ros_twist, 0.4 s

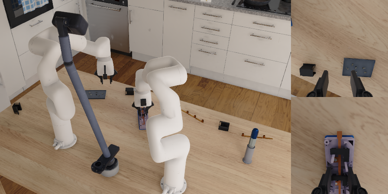R 439 33 52, 0 -1 -100, 53 -85 1, 32. L 480 313 170, -1 1 -100, -53 85 1, 44. Camera -847 -647 1240, 71 37 -60, 46 -89 0

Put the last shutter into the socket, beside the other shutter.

right_twist: {linear: {x: -0.001, y: 0.000, z: -0.001}, angular: {x: 0.00, y: 0.00, z: 0.00}}
right_gripper: {position: 0.044}
left_twist: {linear: {x: 0.000, y: 0.000, z: 0.000}, angular: {x: 0.00, y: 0.00, z: 0.00}}
left_gripper: {position: 0.044}
